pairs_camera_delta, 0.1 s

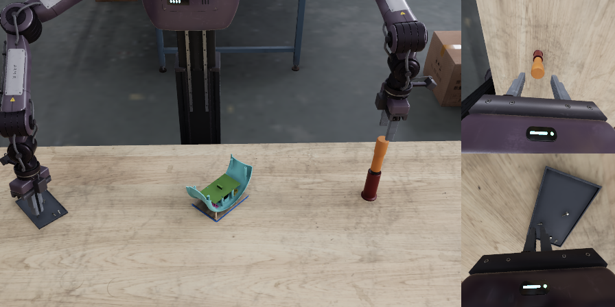R -566 163 1538, 0 85 52, 41 -47 78, 8. L 431 -68 1453, 0 75 67, 2 67 -75, 54. Base. Camera 1176, 0 -75 -66

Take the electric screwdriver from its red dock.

R: position x=-2 y=+0 z=-1 rotation rx=-3.5 ry=+17.4 rz=+9.7 grip=+1 | L: position x=+0 y=+0 z=+0 | base forward=+0 left=+0 turn_left=+0.0
